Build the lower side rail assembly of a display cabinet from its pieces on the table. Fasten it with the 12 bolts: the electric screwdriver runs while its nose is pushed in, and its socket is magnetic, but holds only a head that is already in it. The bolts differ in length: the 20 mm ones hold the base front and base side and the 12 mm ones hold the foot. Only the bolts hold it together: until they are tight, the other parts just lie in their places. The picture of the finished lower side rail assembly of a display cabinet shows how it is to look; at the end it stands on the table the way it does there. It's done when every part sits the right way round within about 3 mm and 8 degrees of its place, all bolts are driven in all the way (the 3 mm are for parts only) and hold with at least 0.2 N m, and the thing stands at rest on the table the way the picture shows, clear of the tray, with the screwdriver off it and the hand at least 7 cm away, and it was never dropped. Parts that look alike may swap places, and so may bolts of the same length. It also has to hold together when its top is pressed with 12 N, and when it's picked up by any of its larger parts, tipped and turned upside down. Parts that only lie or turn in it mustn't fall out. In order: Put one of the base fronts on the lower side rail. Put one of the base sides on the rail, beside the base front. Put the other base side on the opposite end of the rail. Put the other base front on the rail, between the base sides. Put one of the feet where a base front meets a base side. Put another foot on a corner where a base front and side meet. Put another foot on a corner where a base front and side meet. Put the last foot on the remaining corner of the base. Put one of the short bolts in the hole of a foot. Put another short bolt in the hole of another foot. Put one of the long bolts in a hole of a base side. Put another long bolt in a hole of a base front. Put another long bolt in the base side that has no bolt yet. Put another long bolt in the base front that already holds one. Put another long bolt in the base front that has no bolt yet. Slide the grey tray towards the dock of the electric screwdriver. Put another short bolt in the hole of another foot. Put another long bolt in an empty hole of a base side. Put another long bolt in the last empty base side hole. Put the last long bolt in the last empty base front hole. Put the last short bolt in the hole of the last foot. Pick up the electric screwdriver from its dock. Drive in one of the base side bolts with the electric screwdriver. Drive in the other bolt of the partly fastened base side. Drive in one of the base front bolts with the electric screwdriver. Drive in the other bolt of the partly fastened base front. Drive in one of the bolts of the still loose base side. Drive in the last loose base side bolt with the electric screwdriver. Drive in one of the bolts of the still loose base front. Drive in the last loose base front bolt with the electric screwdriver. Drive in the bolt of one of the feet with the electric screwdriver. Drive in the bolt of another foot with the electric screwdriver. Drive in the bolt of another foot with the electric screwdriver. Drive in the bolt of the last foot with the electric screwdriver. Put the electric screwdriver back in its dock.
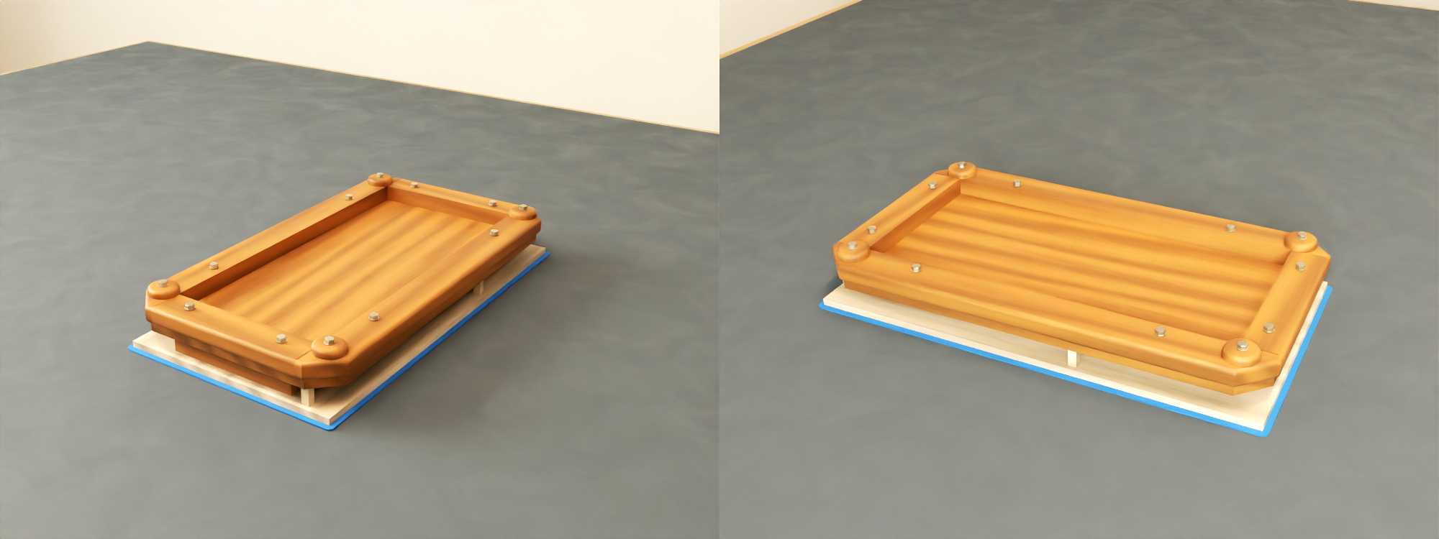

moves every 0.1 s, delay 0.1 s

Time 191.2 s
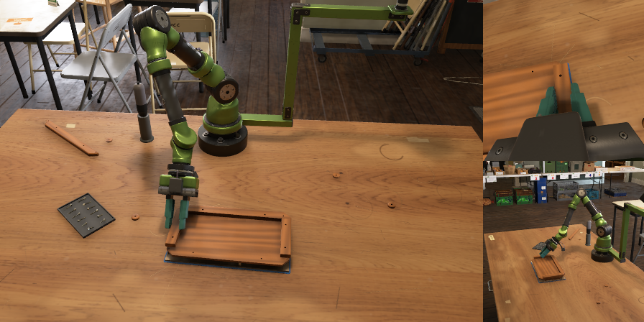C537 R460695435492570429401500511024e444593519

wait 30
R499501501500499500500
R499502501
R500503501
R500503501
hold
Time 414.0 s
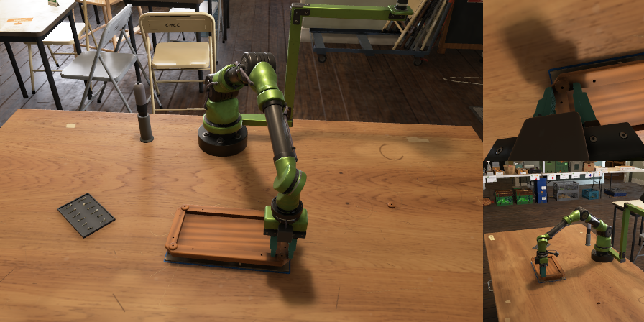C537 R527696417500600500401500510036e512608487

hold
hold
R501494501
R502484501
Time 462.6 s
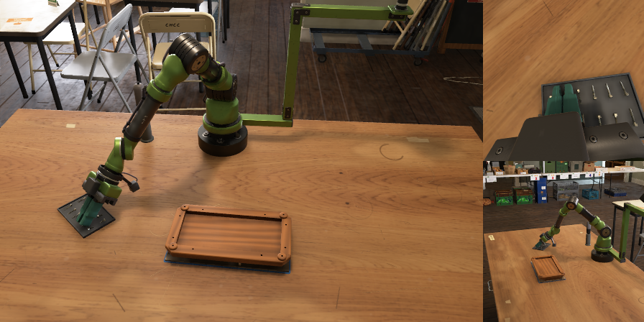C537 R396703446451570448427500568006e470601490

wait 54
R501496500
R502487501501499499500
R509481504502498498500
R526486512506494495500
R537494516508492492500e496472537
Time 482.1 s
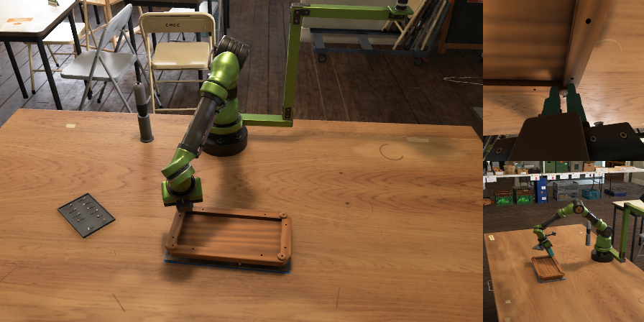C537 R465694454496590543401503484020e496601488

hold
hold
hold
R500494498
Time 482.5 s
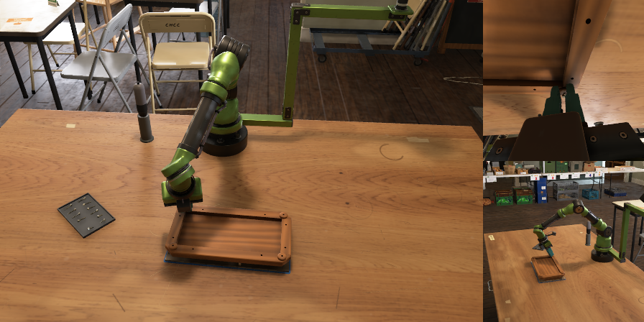C537 R465694454496590543401503484011e496601488

R500485496
R492485495494504499500
R479492497485509499500
R469500499479513500500
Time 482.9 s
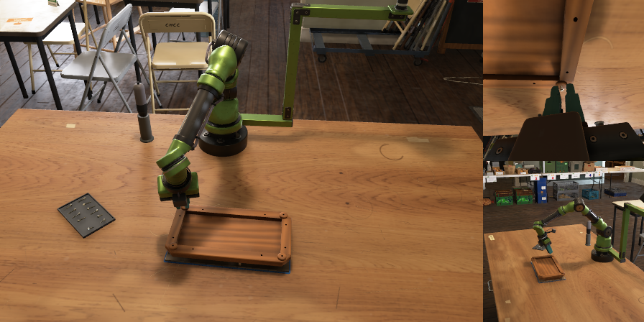C537 R462690452498593537401503488011e494599490

R464504500475515500503
R461506500473515501500
R460505499474515503500
R460504499474515505500
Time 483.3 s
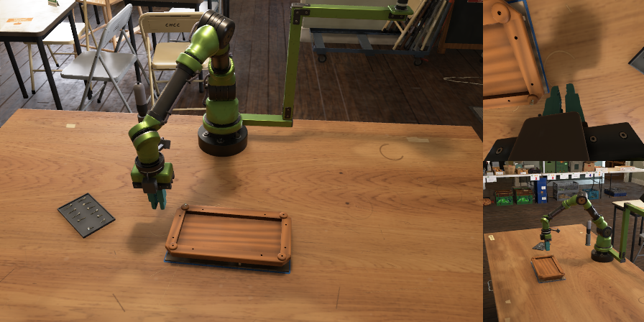C537 R444692451502600494401503512011e484588502

R459504500474515507503
R463503501478514507496
R470502501483511507500
R475501500486509507500e482497512
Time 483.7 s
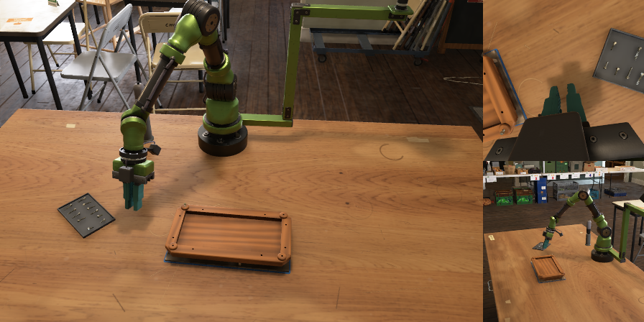C537 R429693451491593465405502530014e477585508

R477501500487508506500
R481501500489507505500e476499515
R485500502492506504500
R488500502493505503500
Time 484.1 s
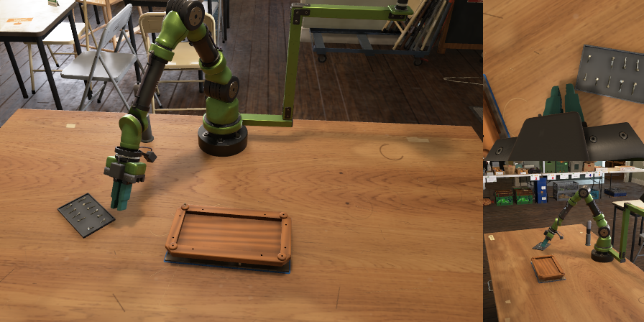C537 R419694451477583450409501542010e465584515

R487501501493505504500
R486501501493505504500e503504489
R485502500492505505500
R482505499492505506500
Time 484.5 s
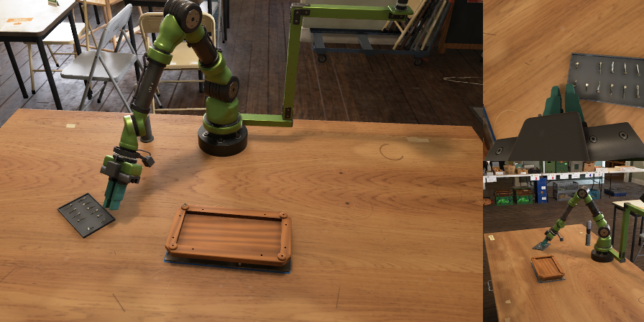C537 R414694452470577444412501548010e465585513

R485508497494504505500
R491509497497503502500
R496508497499501501500
R499505498e502506490
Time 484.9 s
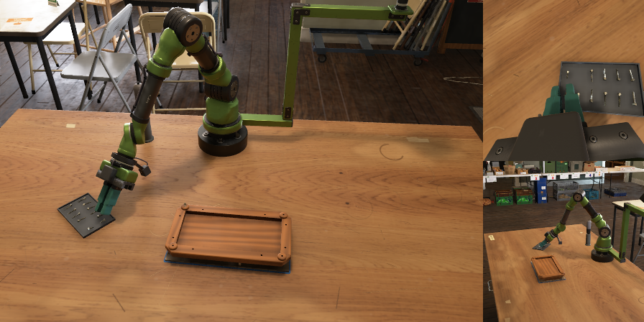C537 R409698451463571440415500553010e466591503

R500503499
hold
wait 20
R500501500
R499503499500502500500e505504493
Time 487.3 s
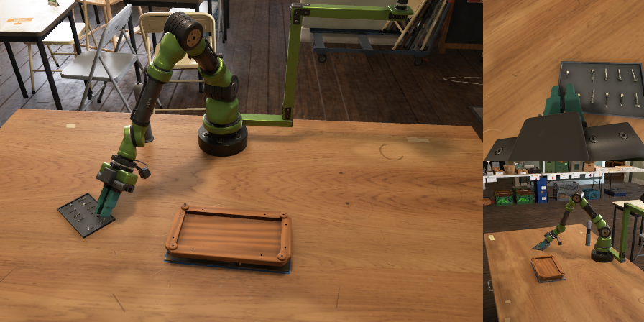C537 R409699450463571440415500552010e466592502

R498504498500504500500
R499505498e506506490
R499505499
R499503500
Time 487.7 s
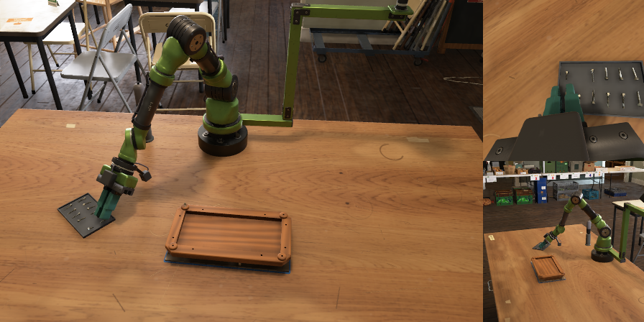C537 R408701449461571441417500555010e469594498

R499502500
R499501501
R498500501
R498500501
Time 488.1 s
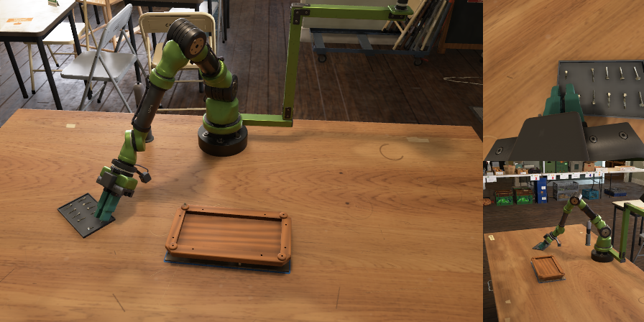C537 R408702450461571441417500555010e468594497

R499501501
R500502500
R500502500
R500502500
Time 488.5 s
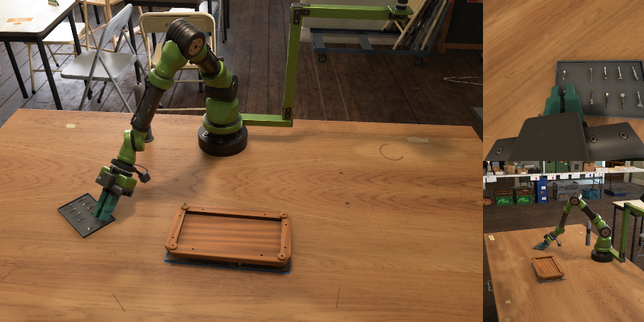C537 R407702450461571441417500555010e468595497

hold
hold
R501500500500500500490
hold
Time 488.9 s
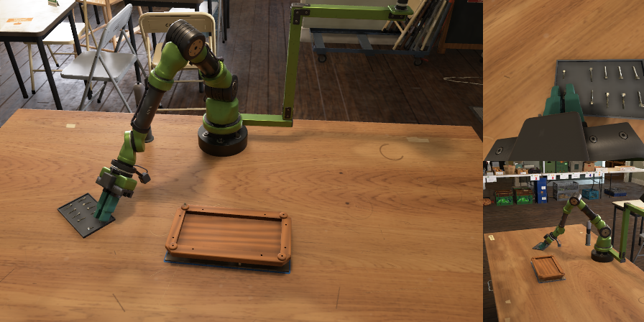C537 R407703450461571441417500555010e468595496

R500500500
hold
hold
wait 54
R501494499
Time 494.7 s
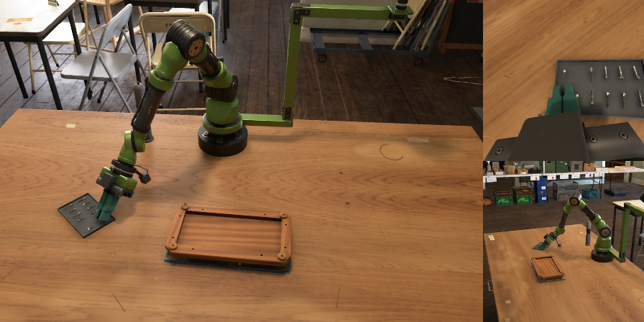C537 R407703450461571441417500555006e468595496

R502484498501498499500
R508483496503493498500
R515490493506486496500
R519495491508482495500e482490525
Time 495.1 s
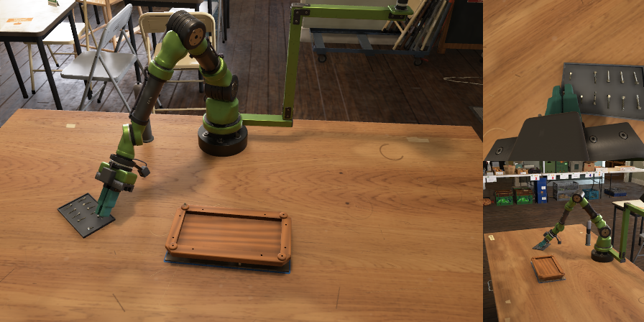C537 R411697448470575441411500546006e466590504

R518496491509481496500
R517497492508482497500
R518499492508482497500e506501494
R521499492510480497500
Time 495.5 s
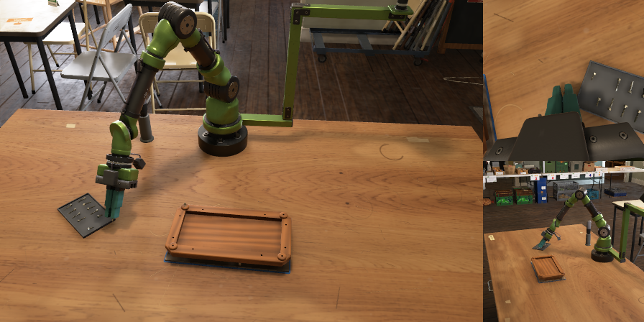C537 R419696444490583445402501519006e463588508

R527498491514475498500
R529497490516472499500
R529497491516471501500
R528497491516470503500
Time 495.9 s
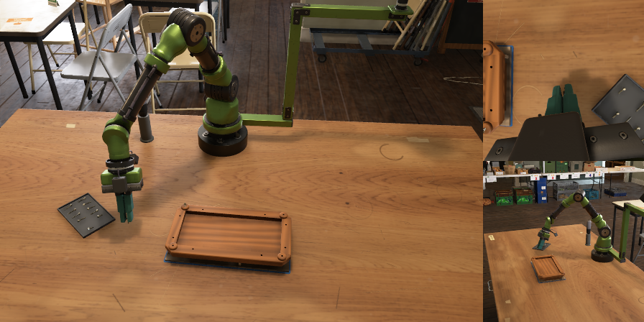C537 R430694441507592462401501484006e468590503

R526496490516470504500
R525496490515470506500
R525496490513470508500
R524495490512471509500
